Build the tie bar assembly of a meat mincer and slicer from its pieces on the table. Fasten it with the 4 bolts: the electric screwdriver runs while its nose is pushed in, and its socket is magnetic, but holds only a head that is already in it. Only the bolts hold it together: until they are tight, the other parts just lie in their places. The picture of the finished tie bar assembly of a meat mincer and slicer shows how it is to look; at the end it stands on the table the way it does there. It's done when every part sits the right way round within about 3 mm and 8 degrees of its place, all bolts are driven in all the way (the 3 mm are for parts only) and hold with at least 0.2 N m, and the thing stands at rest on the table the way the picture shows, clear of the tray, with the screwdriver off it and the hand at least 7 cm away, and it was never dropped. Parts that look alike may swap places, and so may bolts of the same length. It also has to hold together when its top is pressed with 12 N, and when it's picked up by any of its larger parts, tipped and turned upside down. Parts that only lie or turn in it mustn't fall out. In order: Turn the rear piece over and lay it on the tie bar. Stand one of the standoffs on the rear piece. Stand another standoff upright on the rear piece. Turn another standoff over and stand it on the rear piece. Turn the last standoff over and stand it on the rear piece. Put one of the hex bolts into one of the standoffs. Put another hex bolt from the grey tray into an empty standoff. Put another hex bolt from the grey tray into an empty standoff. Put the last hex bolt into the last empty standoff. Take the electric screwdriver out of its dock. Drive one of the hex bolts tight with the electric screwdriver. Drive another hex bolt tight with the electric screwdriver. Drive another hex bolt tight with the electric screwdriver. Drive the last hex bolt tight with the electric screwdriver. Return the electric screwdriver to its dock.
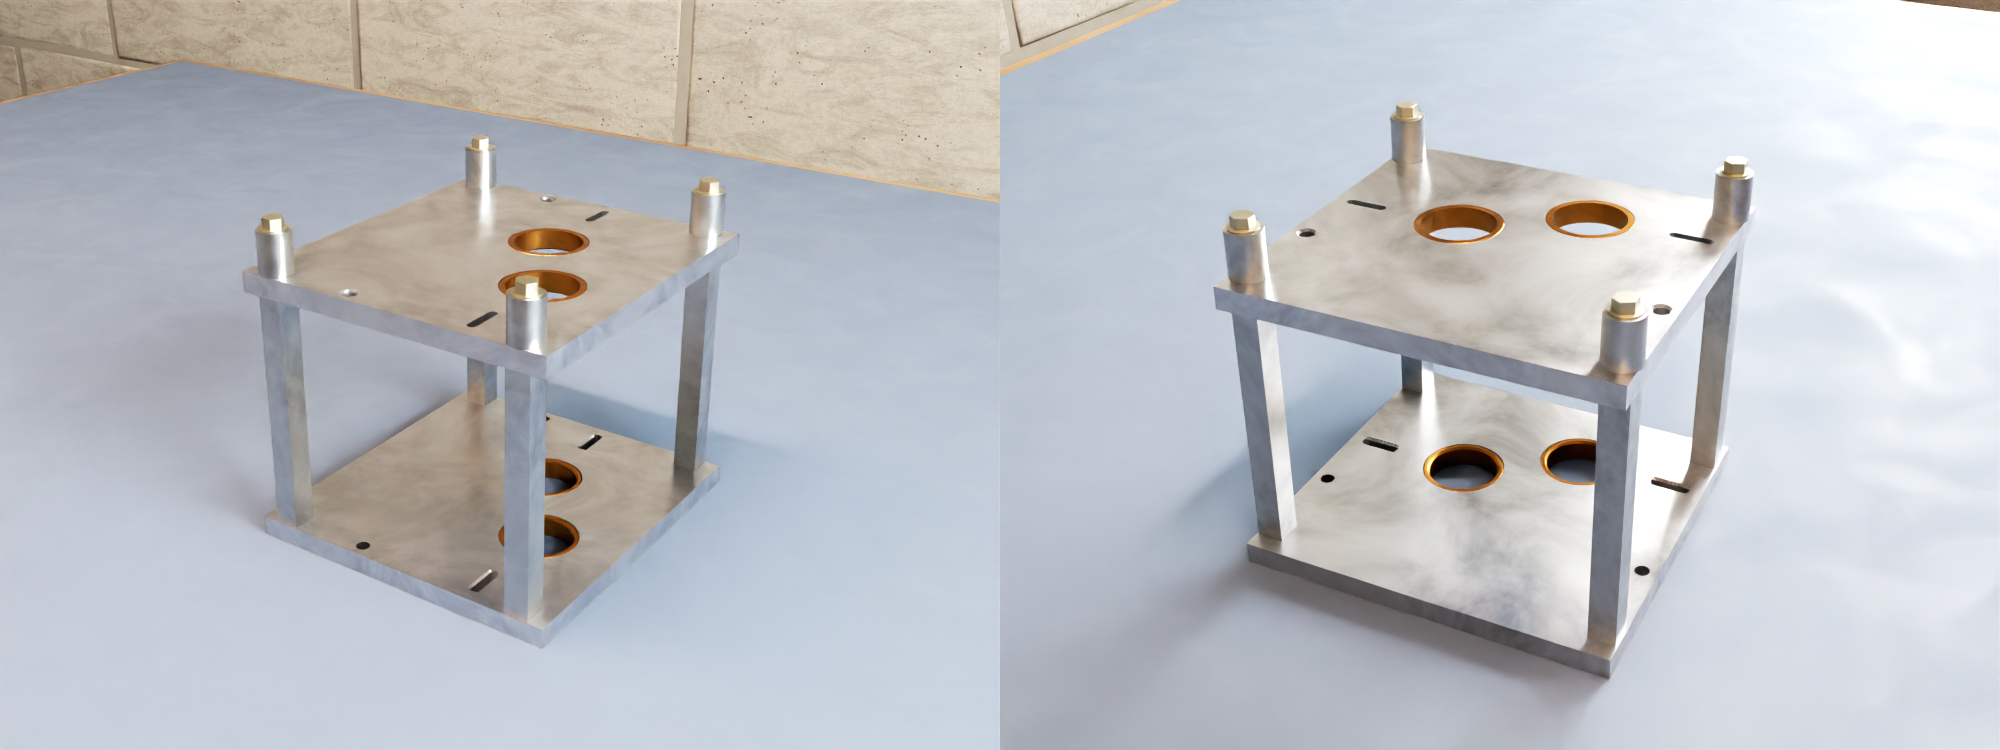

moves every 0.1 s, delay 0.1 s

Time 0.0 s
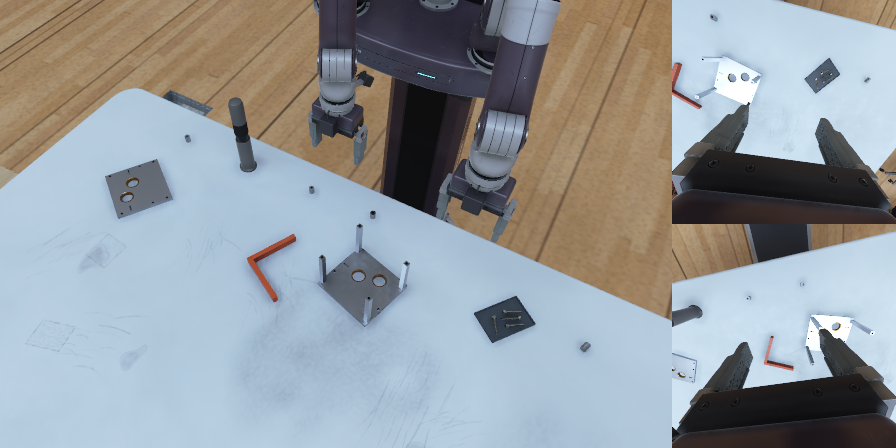C554 R498711448500600501587500450094e499591479 L558697390500600501587501451094e570588435

R500499501 L500499501
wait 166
R500496502
R500491502
R500484501
R500478501
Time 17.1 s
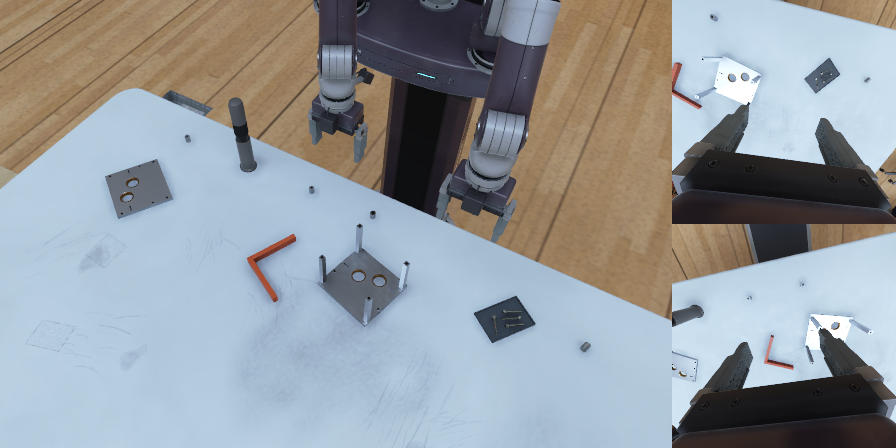C554 R498708448500600501587500450094e499589481 L558697390500600501587501451094e570588435

R499476502
R499477502
R499481502
R499486501
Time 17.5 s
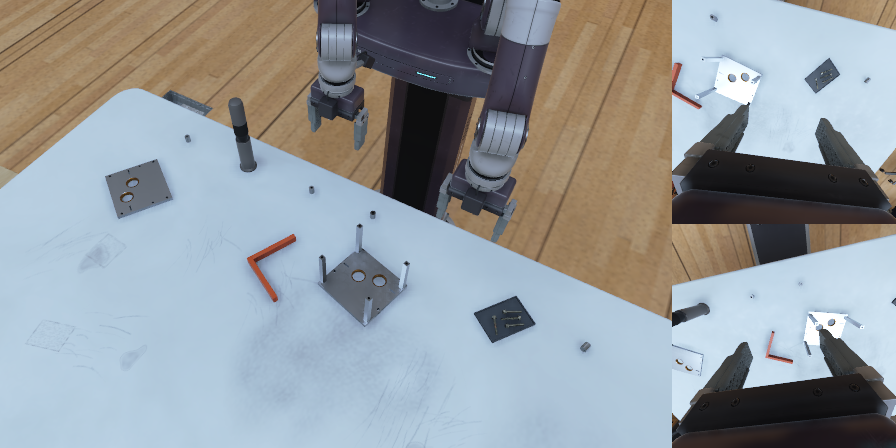C554 R498698449500600501587500450094e499583488 L558697390500600501587501451094e570588435

R499492501
R500496501
hold
hold
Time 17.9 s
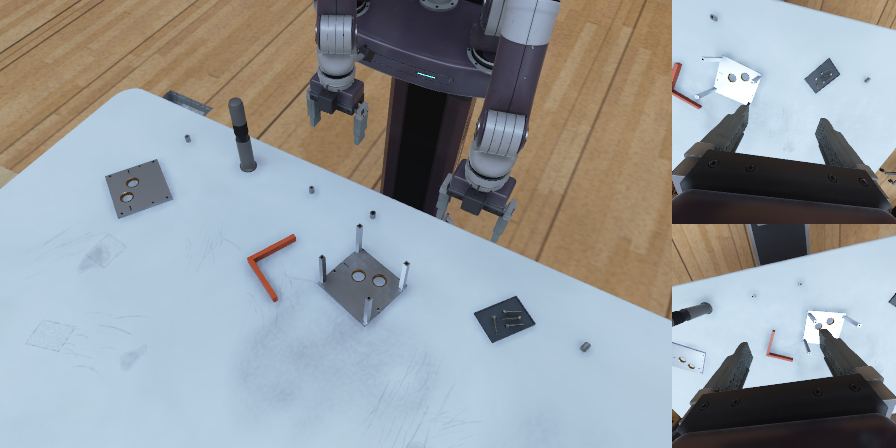C554 R498696448500600501587500450094e499582489 L558697390500600501587501451094e570588435

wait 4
B499495500
B498485500
B497473500
B496462500
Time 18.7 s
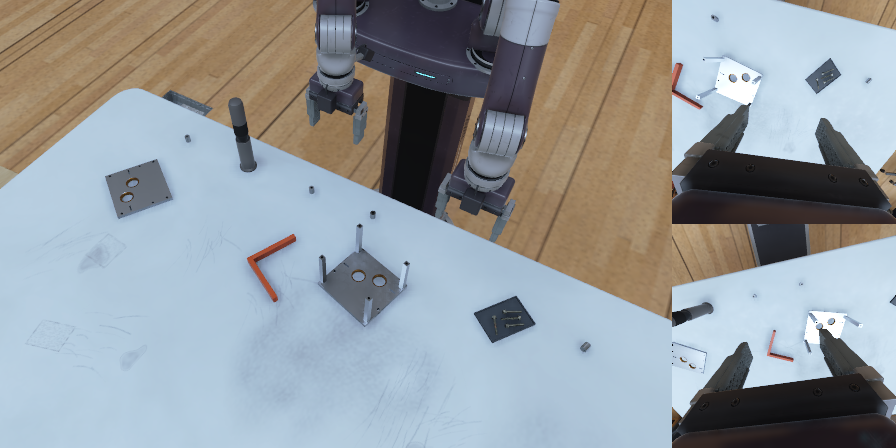C554 R497696449500600502587501450094e497582491 L557697390499600501587501451094e568588437

B495452500
B493444499
B493439499
B493436500
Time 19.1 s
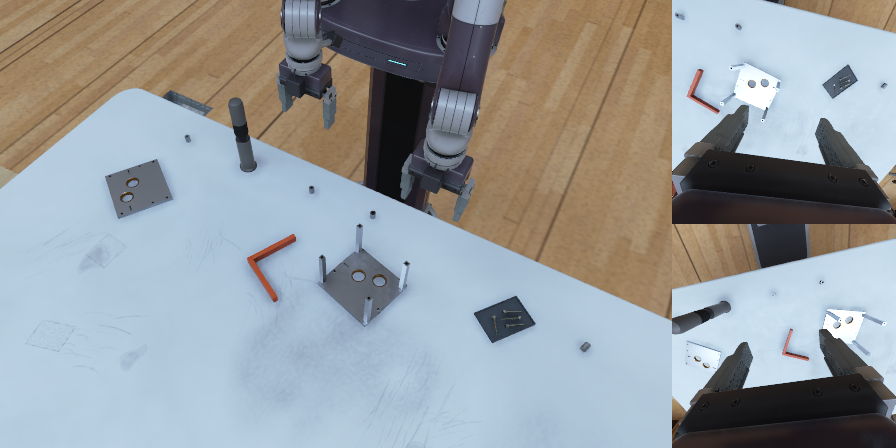C554 R480696462500600501587500450094e481582503 L540697403500600501587501451094e551588449

B492434500
B492435499
B493438499
B494444500
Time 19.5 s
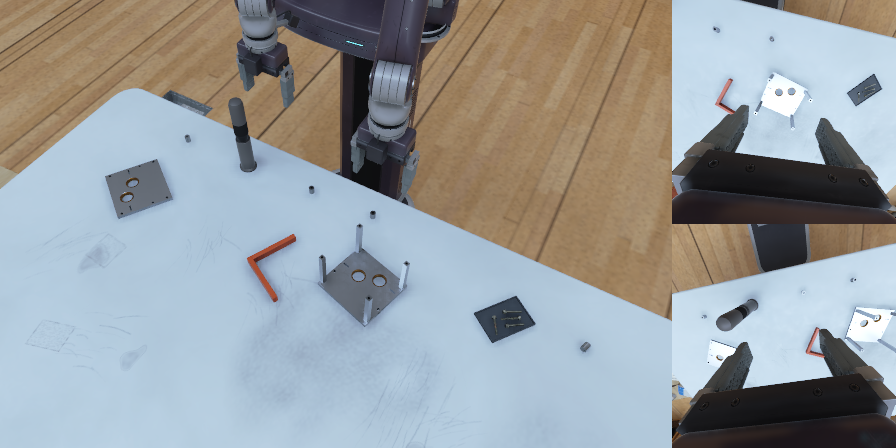C554 R454696481500600501587500450094e453582523 L514697422500600501587500451094e524588469

B494451500
L502500500 B495460500
B497472500
B498483500
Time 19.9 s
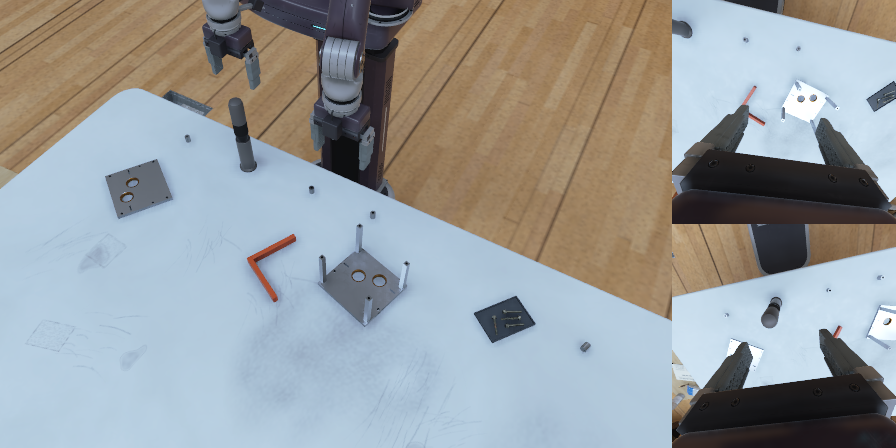C554 R439696492501600501587500450094e441582532 L499696433500600500587500451094e512588478

hold
hold
hold
hold
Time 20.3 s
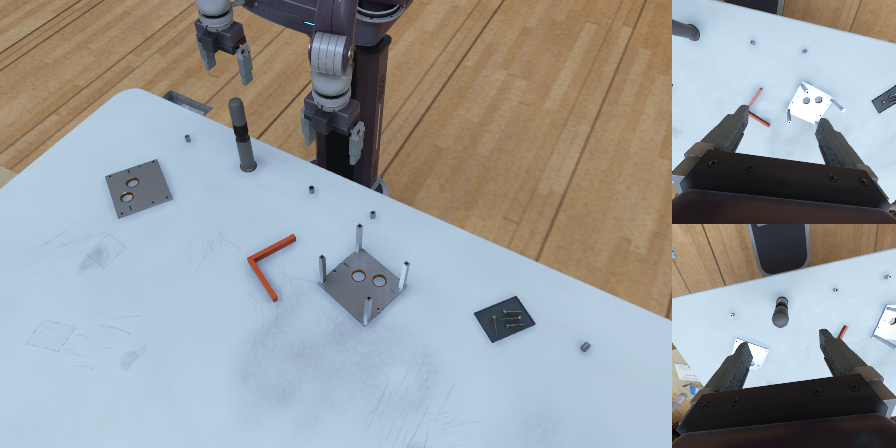C554 R437696494500600501587500450094e438582534 L496697435500600501587501451094e508588480

hold
hold
hold
hold
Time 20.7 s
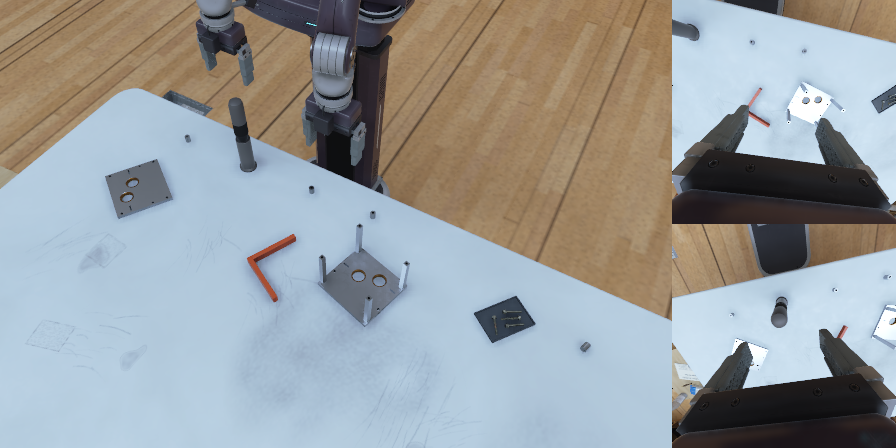C554 R436696494500600501587500450094e438582534 L496697435500600501587500451094e508588480

hold
hold
hold
hold
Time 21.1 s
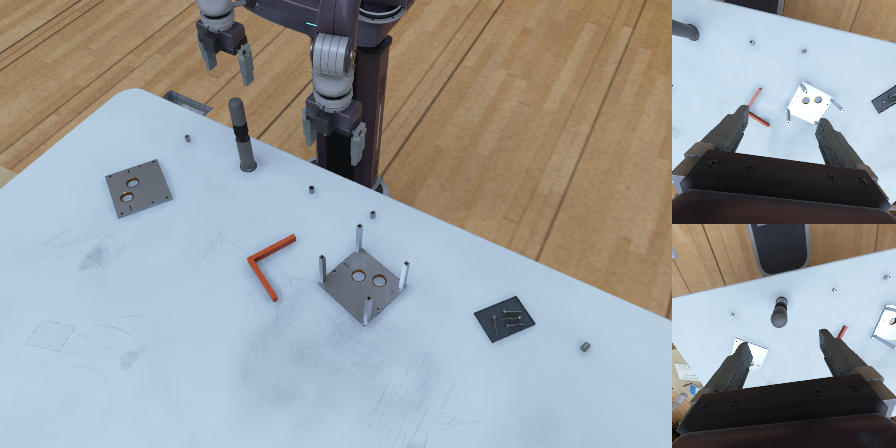C554 R437696494500600501587500450094e438582534 L496697435500600501587501451094e508588480

hold
R500504501 L500503501
R500511501e500512500 L500511501e500512500
R500519501e500521502 L500519501e500521501
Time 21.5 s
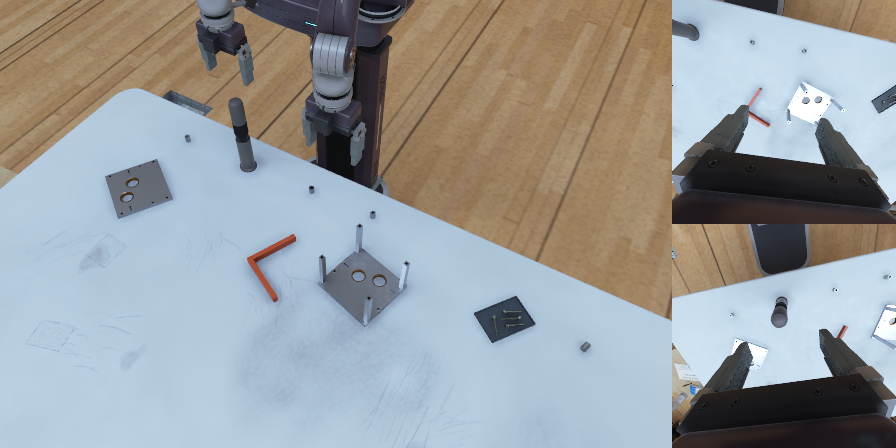C554 R436698494500600501587500450094e438584534 L496698435500600501587501451094e508590480

R500524502e500527502 L500524502e500527502
R500527501e500529501 L500527502e500529501
R500529501e500531500 L500529501e500531500
R500528502e500529500 L500528501e500530500
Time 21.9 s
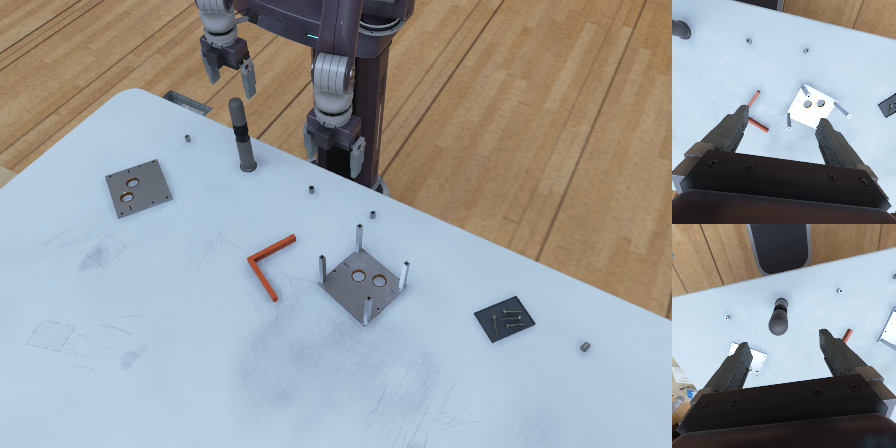C554 R437709494500600501587500450094e438597534 L496709435500600501587501451094e508602480

R500525501e500526500 L500524501e500526500
R500519501e500520500 L500518501e500519500
R500511501 L500511502
hold
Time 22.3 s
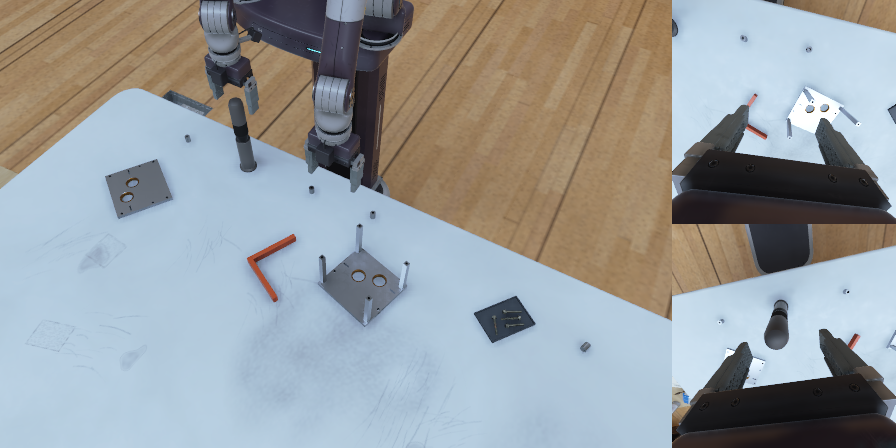C554 R437719494500600501587500450094e438605534 L496719435500600501587501451094e508611480

hold
hold
hold
hold
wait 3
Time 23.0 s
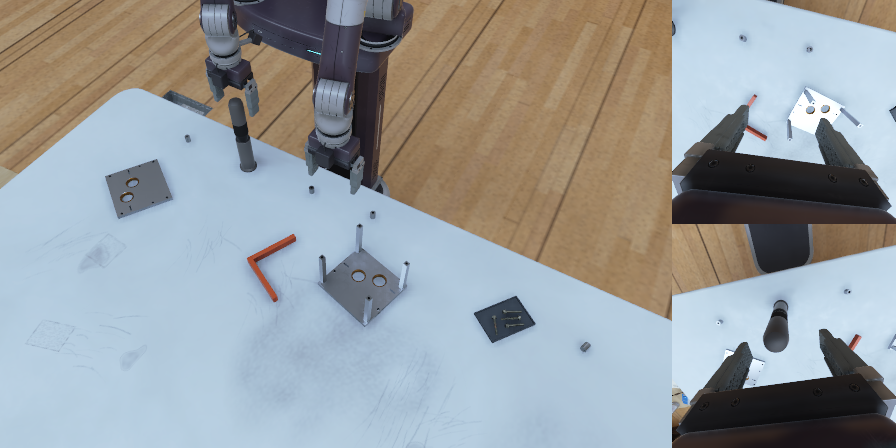C554 R437719494500600501587500450094e438605534 L496720435500600501587501451094e508610480

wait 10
R497498500500499500500
R494496498499497500500
R489497494499493499500
R483501490499490498500 L499499501
R475507485498488498500
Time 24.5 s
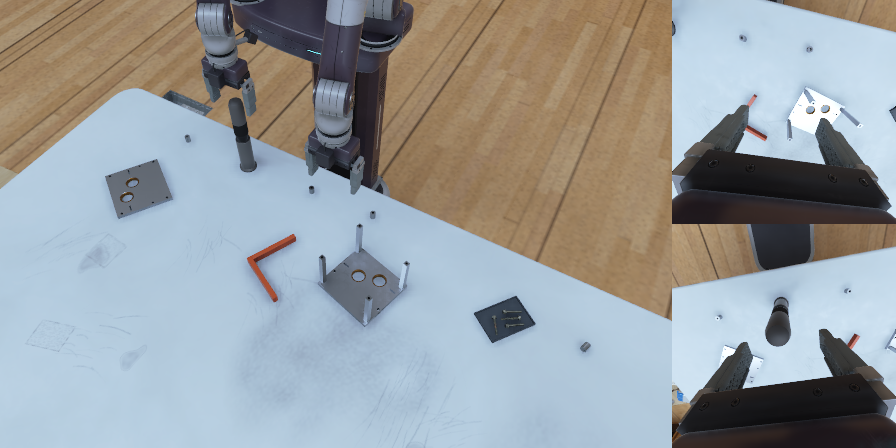C554 R433718491502600500590499457094e435606533 L496720435500600501587501451094e508611480

R469512480497487499500
R466517478497487499500 L500499501
R465521478497489500500
R465524478497490500500
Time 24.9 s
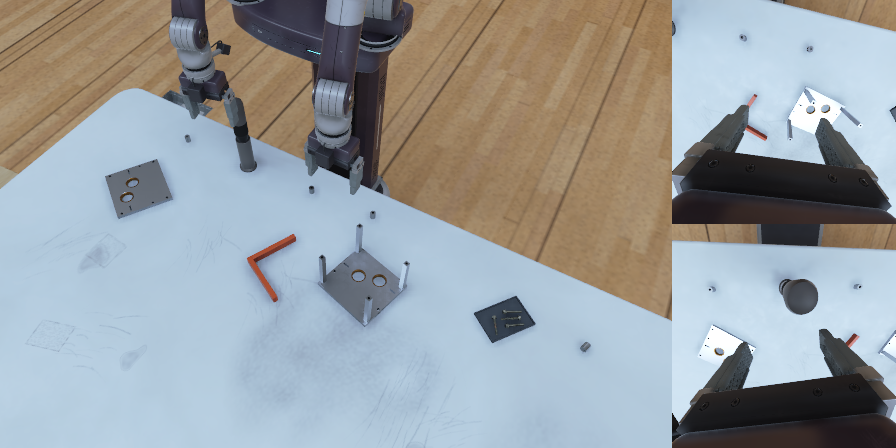C554 R420725482505600498596495474094e426614524 L496720435500600500587501451094e508610480

R465524478496491500500
R465524479496492500500
R464525480497491501500
R464526479496490501500
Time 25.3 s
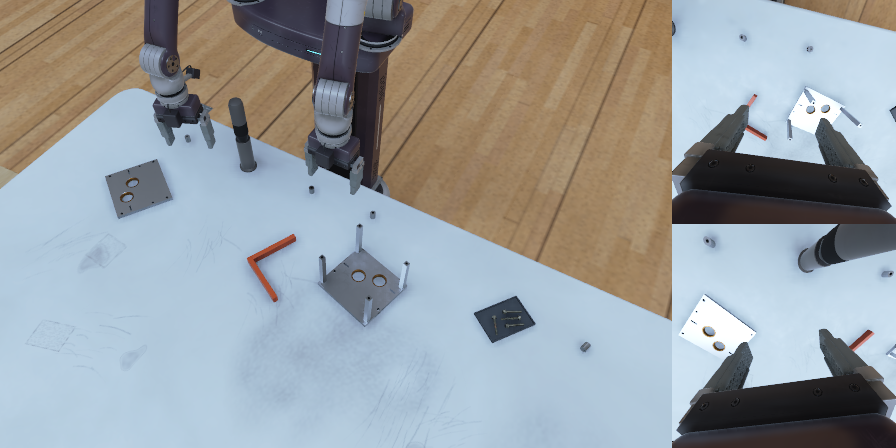C554 R405736473507600495599493488094e416626517 L496720435500600500587501451094e508610480

R465525478496490501500
R465525478496489501500
R465526477495486501500
R467527478494483502500
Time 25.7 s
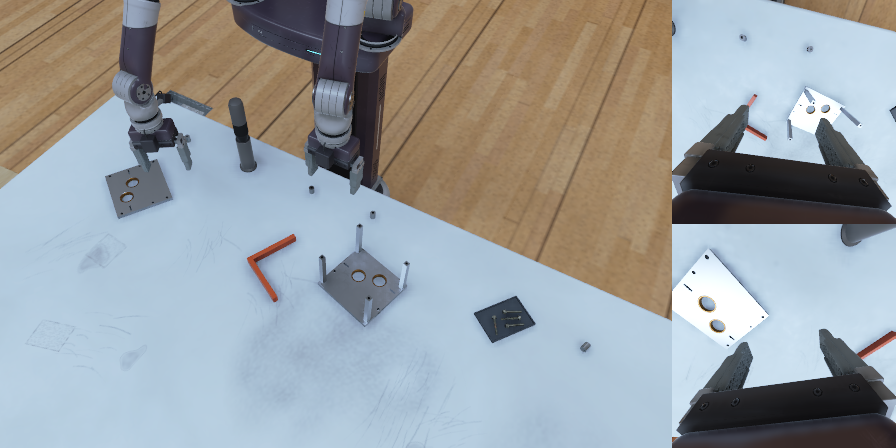C554 R392745464508599492600492502094e408637512 L496720435500600500587501451094e508610480

R469528480494481503500
R474526484494480503500
R480523487494482502500
R487518491495486502500
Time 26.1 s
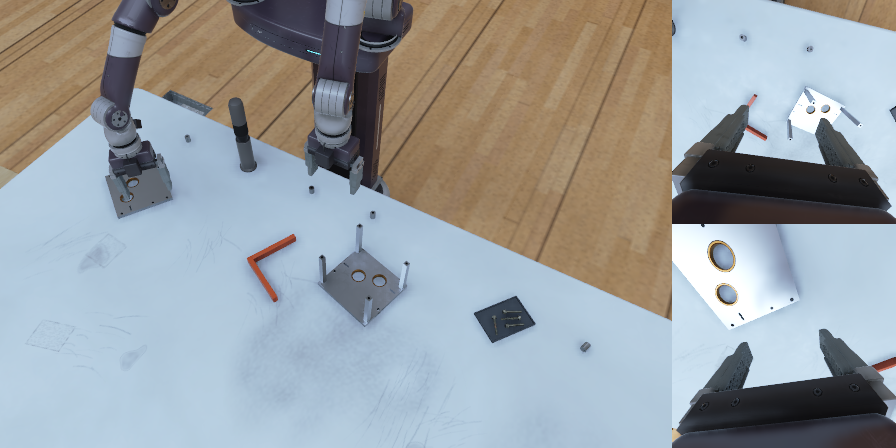C554 R378759454510599486594496533094e399659509 L496720435500600500587501451094e508610480

R492514495496490502500
R497508497
hold
hold
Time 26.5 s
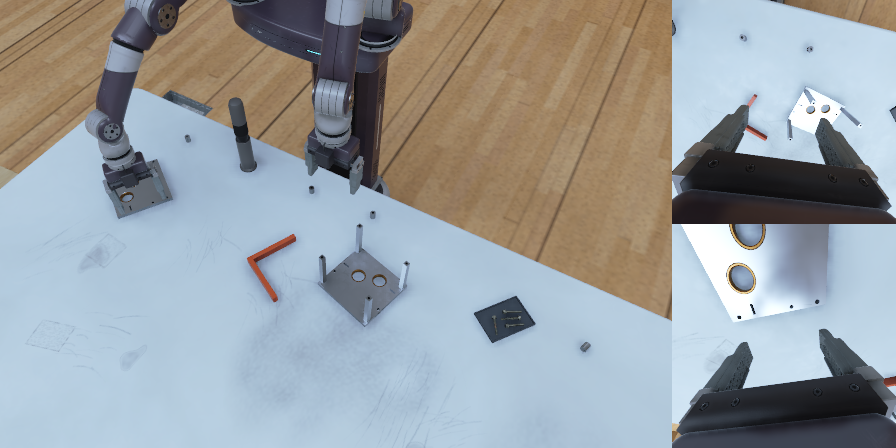C554 R375764452510598483589498545094e398665509 L496720435500600501587501451094e508610480

hold
R500499501
hold
R500499501500499500500
hold
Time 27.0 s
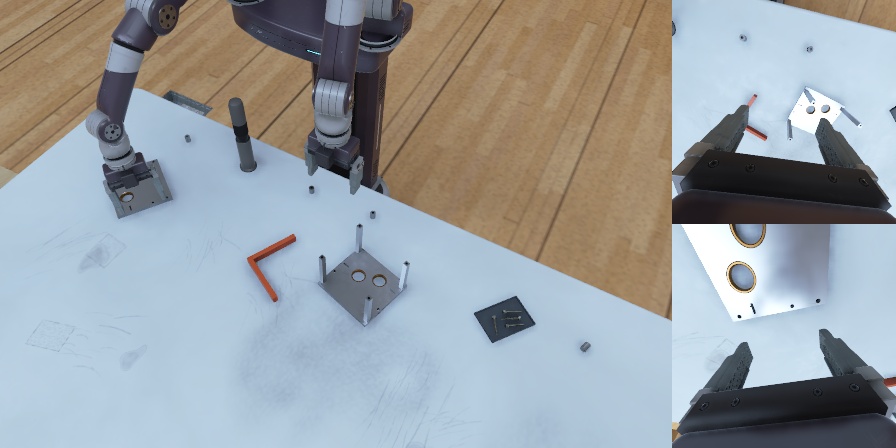C554 R375764452510598483590499545094e398665509 L496720435500600501587501451094e508610480

hold
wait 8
R500502502
R499505502
R499509503
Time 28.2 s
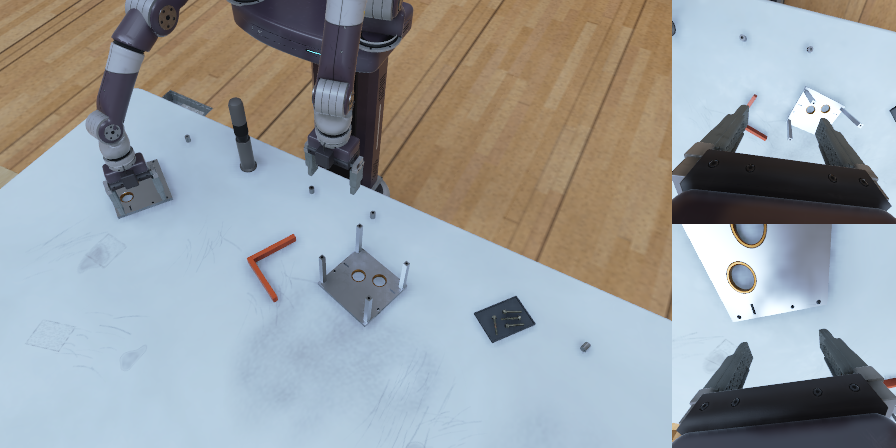C554 R375765452510598483589499545094e398666509 L496720435500600501587501451094e508610480

R499513503
R499517504
R498518505500500501500
R496514506500501501500
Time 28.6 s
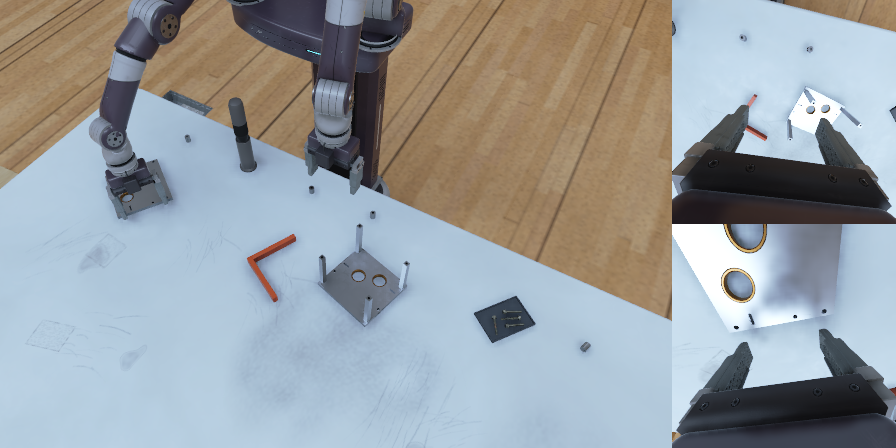C554 R374771453510598484589498545094e397670510 L496720435500600501587501451094e508610480

R495509507500502501500
R493505509500504500500
R491502511500507500500
R487502516500510500500
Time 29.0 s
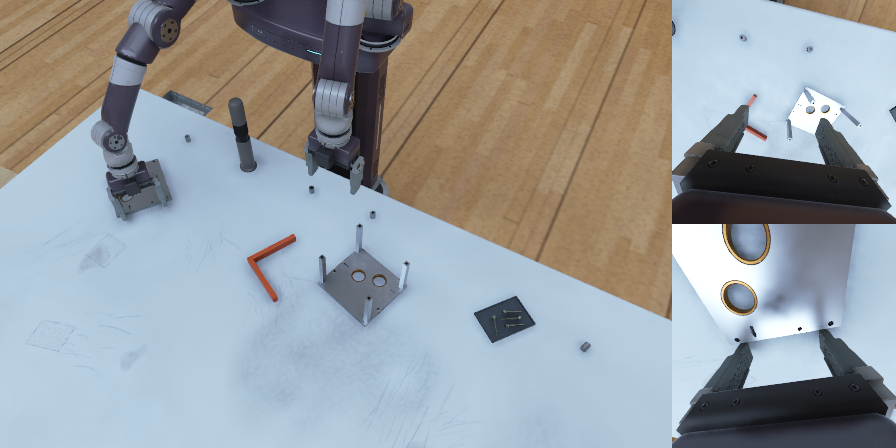C554 R371775456508598482592500540094e396673511 L497720435500600501587501451094e508610480

R483502521500513499500
R482502525501515499500
R482501528502515499500
R485501531504513500500
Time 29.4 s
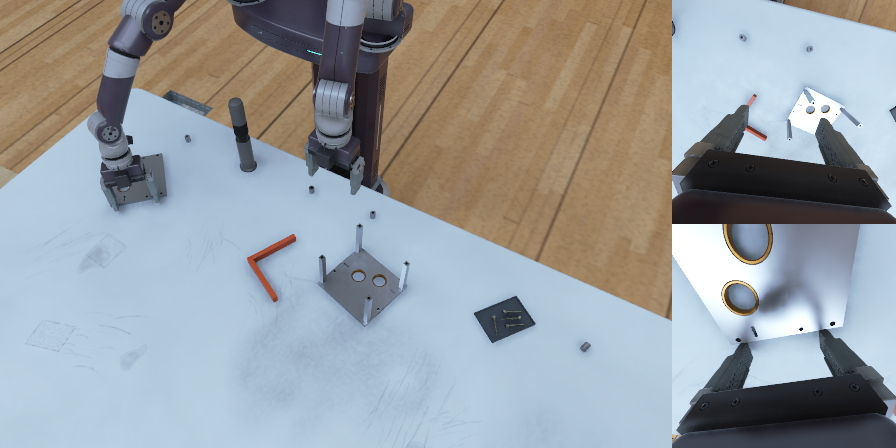C554 R364775463505598480598499522094e391669515 L496720435500600501587501451094e508610480

R489502534505510500500
R493502535506506500500
R495502536506503500500
R496502536506501500500
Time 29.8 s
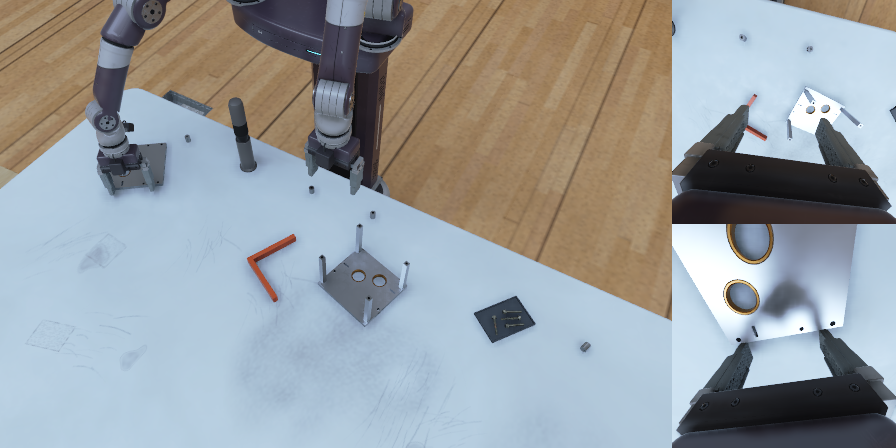C554 R360775475502599486599499512094e388665518 L496720435500600501587501451094e508610480

R498501536507501500500
R498502536507501500500
R497501535505501501500
R495501534504504500500
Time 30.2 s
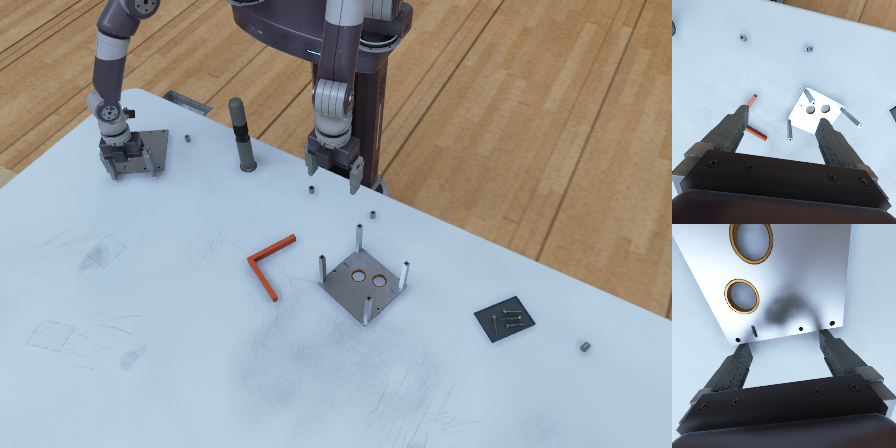C554 R358775489501600494599499510094e386661522 L496720435500600501587501451094e508610480

R493501532504508500500
R490500531504512500500
R490500531503515500500
R490499530502517500500
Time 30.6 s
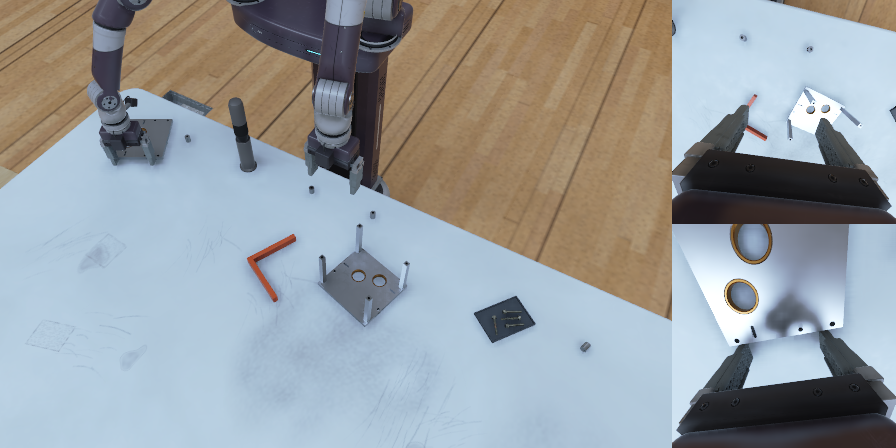C554 R354776502501600498600499494094e382659528 L496720435500600501587501451094e508610480

R491499529502517500500
R493499531502518499500
R495499531502518499500
R498500531502517500500
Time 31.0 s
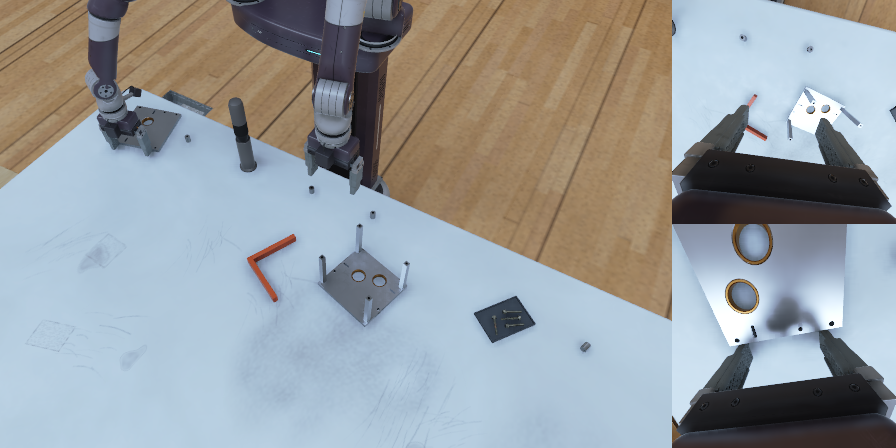C554 R350776512501600499596499472094e379658532 L496720435500600501587501451094e508610480

R501500531501515500500
R505500531501512500500
R508499529501509500500
R511500526501505500500
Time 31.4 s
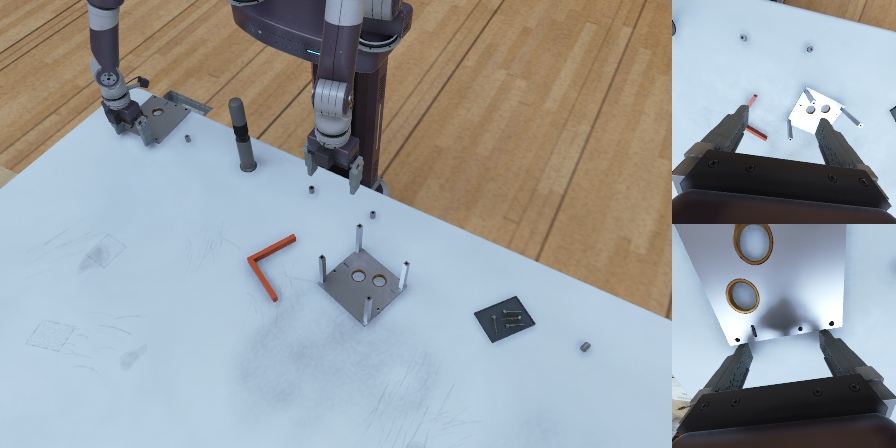C554 R350776524501600500588499453094e376655539 L496720435500600501587501451094e508610480

R512500522
R511501517
R509500512
R506500507
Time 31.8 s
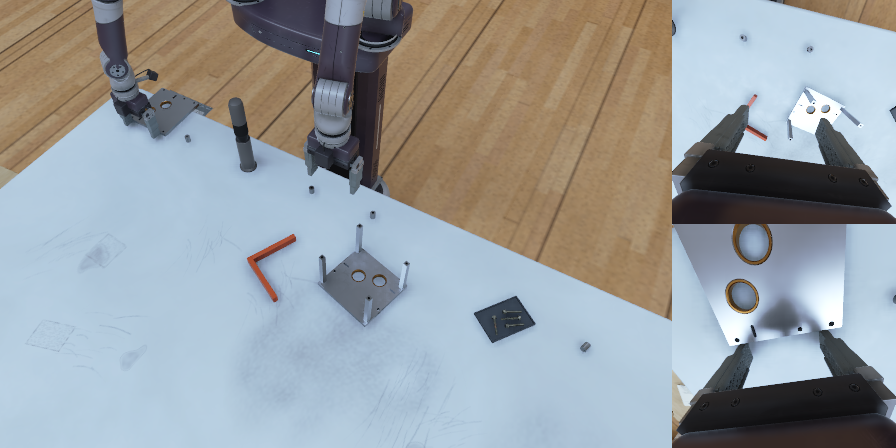C554 R354776531500600500587500450094e375653543 L496720435500600501587500451094e508610480

R504500504
hold
hold
hold
hold
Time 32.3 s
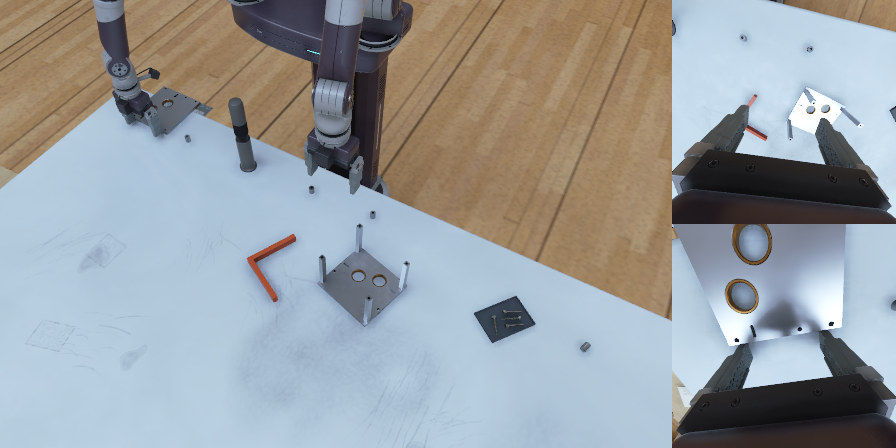C554 R355776533501600500587500450094e375653544 L496720435500600501587500451094e508610480

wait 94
R501498501
R501495500
R500491500500500500500
R499485502499501501500
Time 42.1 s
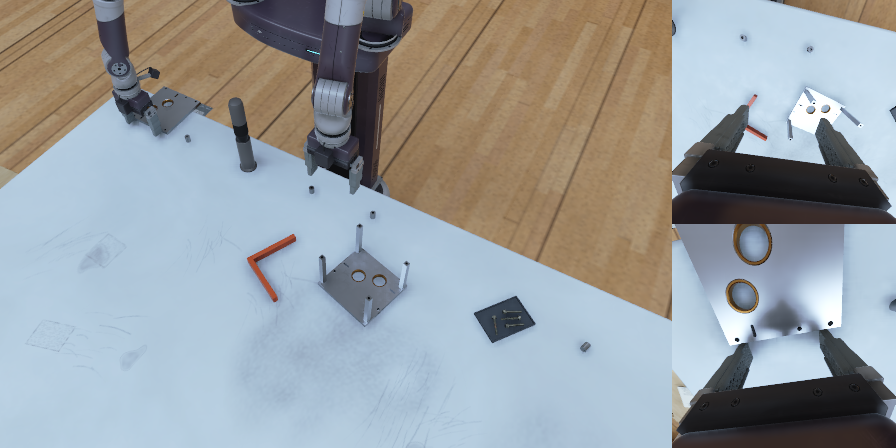C554 R355774533501600500587499450094e376651544 L496720435500600501587500451094e508610480

R497480506498503503490
R493479515497505508500
R489481523495508512494
R486488534494511516500
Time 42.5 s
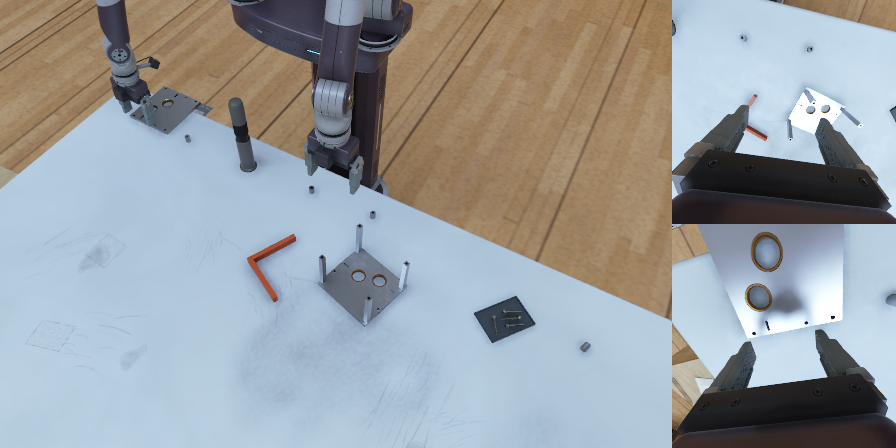C554 R352767537492600497584505445077e377645547 L496720435500600501587500451094e508610480

R484494543494513518496
R486499550495514518500
R490502552497516516497
R493504552498516515500
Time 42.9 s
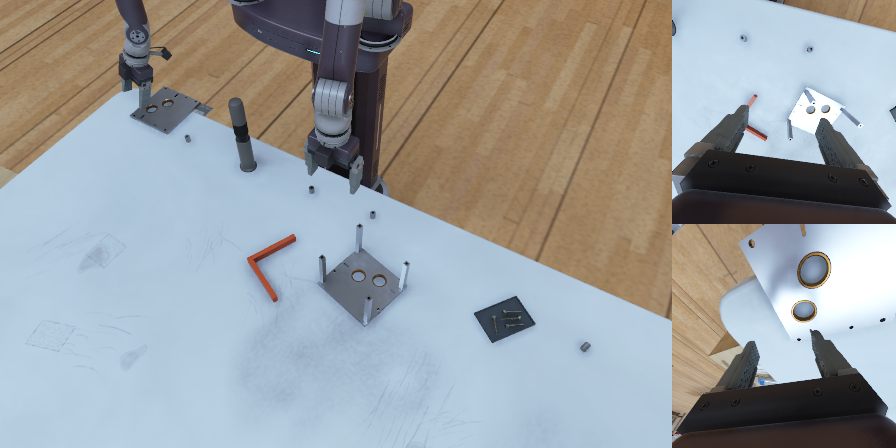C554 R346765555467594492568518429071e377642561 L496720435500600501587501451094e508611480

R494506552499516514497
R496507553500516512500
R498506553501516511497
R500506552500517511500
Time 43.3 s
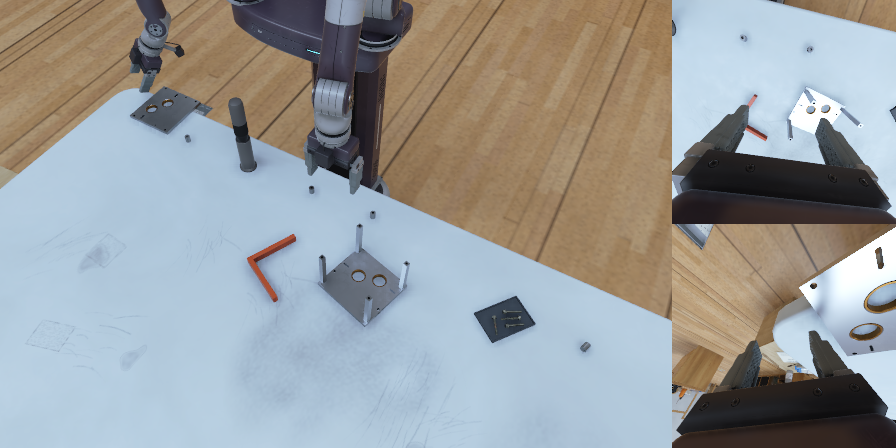C554 R343768577449586500546528415065e376648576 L496720435500600501587501451094e508611480

R501508550497517512496
R503510545491516513500e505526544
R504510538484515515497
R504510526476513515500
